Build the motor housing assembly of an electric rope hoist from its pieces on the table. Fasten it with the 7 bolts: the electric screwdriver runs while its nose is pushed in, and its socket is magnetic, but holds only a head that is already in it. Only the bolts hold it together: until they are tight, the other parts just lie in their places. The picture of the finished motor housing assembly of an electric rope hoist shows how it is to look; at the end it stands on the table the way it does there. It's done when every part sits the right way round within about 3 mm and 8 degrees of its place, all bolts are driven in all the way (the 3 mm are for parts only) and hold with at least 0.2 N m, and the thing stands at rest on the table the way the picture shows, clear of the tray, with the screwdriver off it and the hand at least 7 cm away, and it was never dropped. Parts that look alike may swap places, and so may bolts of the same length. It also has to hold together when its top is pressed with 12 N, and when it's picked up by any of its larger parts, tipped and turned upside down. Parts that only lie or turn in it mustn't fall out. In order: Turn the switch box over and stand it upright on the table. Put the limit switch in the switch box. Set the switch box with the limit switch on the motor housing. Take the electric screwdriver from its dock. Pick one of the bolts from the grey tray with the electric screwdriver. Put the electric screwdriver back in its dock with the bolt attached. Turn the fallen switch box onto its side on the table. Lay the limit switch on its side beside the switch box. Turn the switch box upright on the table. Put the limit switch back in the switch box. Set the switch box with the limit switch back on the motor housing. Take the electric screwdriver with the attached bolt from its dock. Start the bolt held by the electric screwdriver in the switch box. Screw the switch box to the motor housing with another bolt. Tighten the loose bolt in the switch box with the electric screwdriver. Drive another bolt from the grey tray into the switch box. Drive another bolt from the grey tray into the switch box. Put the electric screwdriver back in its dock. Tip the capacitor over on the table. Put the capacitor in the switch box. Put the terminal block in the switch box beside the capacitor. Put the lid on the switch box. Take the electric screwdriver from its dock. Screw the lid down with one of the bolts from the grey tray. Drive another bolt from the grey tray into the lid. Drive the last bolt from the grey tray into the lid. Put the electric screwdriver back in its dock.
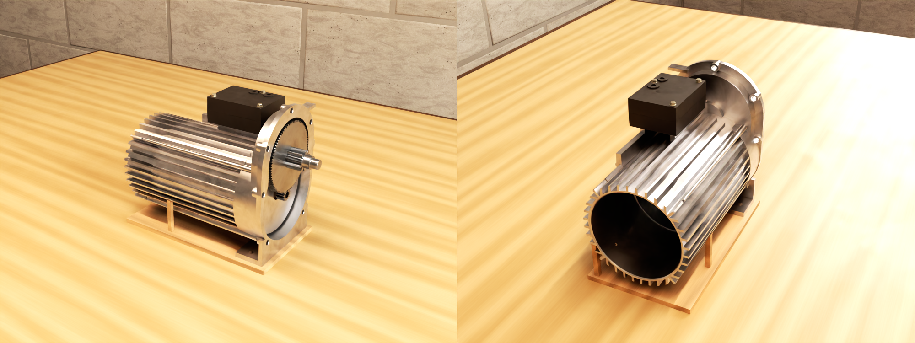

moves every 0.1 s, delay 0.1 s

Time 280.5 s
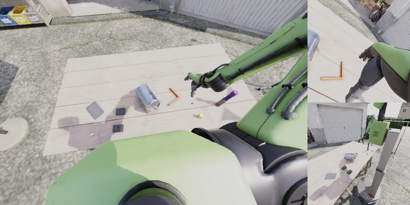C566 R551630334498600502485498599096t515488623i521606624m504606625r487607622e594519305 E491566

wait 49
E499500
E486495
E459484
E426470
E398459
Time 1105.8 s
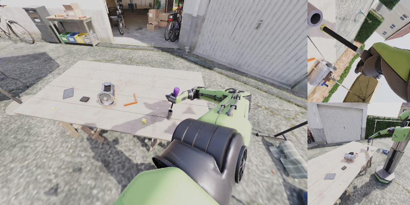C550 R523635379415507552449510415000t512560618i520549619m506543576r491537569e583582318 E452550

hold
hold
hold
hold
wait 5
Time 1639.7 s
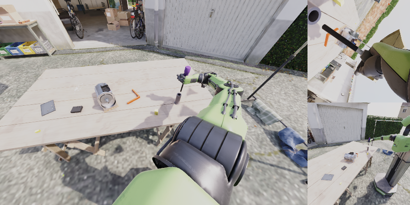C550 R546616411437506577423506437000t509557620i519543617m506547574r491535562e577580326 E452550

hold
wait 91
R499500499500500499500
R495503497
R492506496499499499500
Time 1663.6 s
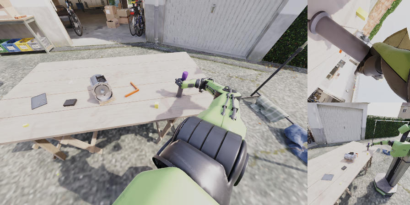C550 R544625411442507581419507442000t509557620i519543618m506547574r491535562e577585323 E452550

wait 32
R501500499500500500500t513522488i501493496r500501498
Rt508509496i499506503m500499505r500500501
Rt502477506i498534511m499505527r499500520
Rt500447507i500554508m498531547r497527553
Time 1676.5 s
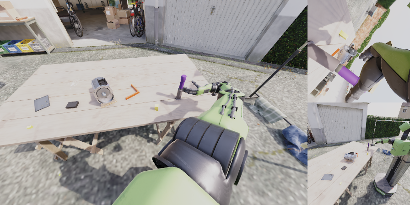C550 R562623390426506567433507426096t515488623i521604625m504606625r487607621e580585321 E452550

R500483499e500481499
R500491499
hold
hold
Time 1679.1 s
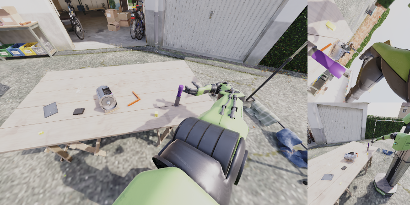C550 R562624390427506568433507426081t515488623i517603625m504564612r487572618e580584321 E452550

Rm501489476
Rr501497483
Rm500499495r500499494
Rr500500495
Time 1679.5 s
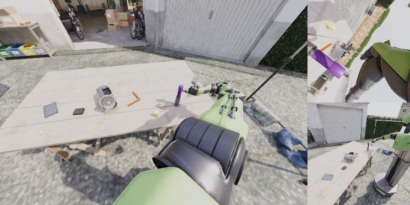C550 R562624390427506568433507426071t515488623i516604624m506544578r490540570e580584321 E452550

hold
Rt500504501i499496501
R498497501496499500500t500511501i499488501
R496495502492498499500t500514501i500488500
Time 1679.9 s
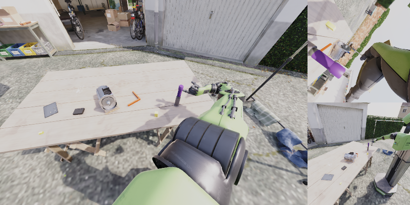C550 R562624390427507568433506426066t515491624i515600625m506543575r490540566e580584321 E452550

R494493503488498499500t500513500i500491499
R492491503485498499500t500512500i500490500
R490490503484497498500t500513500i500487500
R490490503483497498500t500504500i500497500
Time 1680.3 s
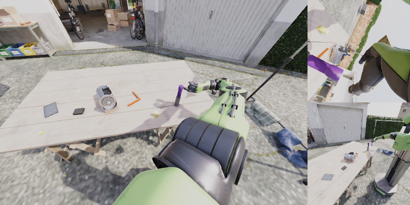C550 R558621391425521562435492424041t515508624i515585626m506543575r490540566e580580322 E452550

R490491501483498498500t501515499i501487499m500500498r500501498
R490491501484498497500t502528495i503474495m500500497r500500497
R489490500484498497500t503537489i504464489m500500497r500500497
R490491499484498497500t499492501i499509501m500500502r500500502
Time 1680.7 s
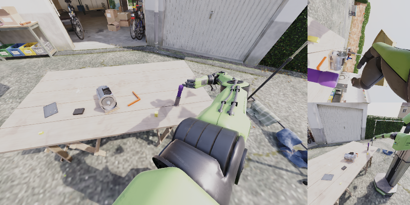C550 R554618391424539552437476426005t516532622i517561622m506543572r490540563e580575325 E452550

R490491500484498496500m500500502
R489492500484499496500m500500502
R488491499484499496500
R489491498484499496500
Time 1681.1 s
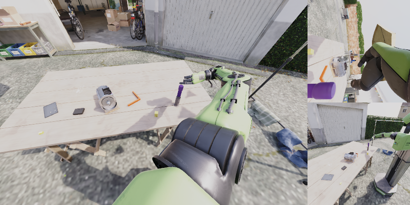C550 R550615390426555539436462433026t515519624i515576625m506543574r490540566e580569327 E452550

R489491498484499495500
R488492497484499495500
R488492497484500495500
R488492498484500494500
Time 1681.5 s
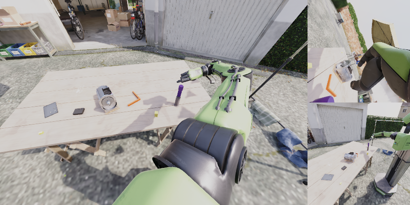C550 R545611388431568523434452443028t515517624i515576625m506543574r490540566e578564329 E452550

R487493498485501493500
R486495499486502493500
R484497500486503492500
R483499501487504491500
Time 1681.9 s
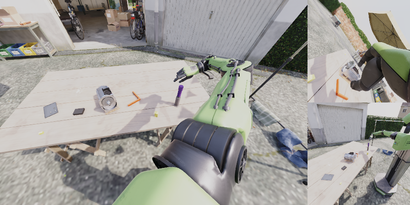C550 R539609387439579507427447457028t515517624i515576625m506543574r490540566e577558332 E452550

R482500504488504490500
R481501505489506489500
R480503505490507488500
R479504503490507489500
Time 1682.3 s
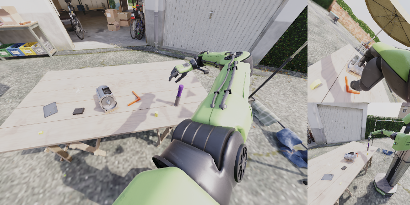C550 R531609388453588496416454472028t515517624i515576625m506543574r490540566e573553334 E452550

R478507502490507489500
R477508502491508489500
R477509501491509489500
R476508499491509489500
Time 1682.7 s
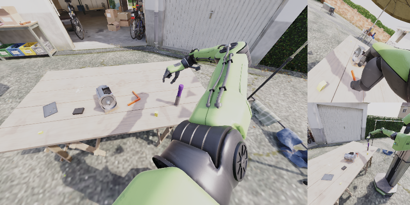C550 R522612388468594486407466488028t515517624i515576625m506543574r490540566e568546337 E452550

R476509496492509489500
R477511495492509489500
R477513494492510489500
R477513494493510490500
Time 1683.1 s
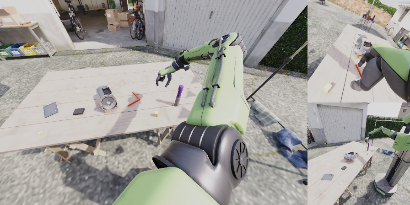C550 R512617386482596477402483506028t515517624i515576625m506543574r490540566e562540340 E452550

R481511495494508492500
R487508495496506494500
R493504497498504497500
R498501499
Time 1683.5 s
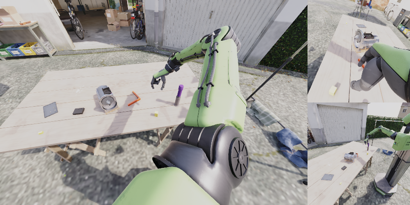C550 R505621384490595471402495517028t515517624i515576625m506543574r490540566e556537343 E452550

hold
hold
hold
R500502500
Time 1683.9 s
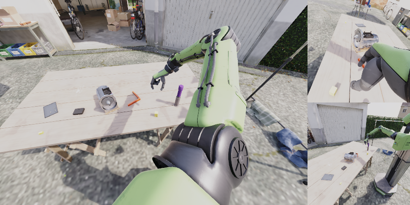C550 R505622384490595471402495518028t515517624i515576625m506543574r490540566e555537343 E452550

R500509500e500510500
R500517500e500517500
R499523500e500523500
R499527501e499527500
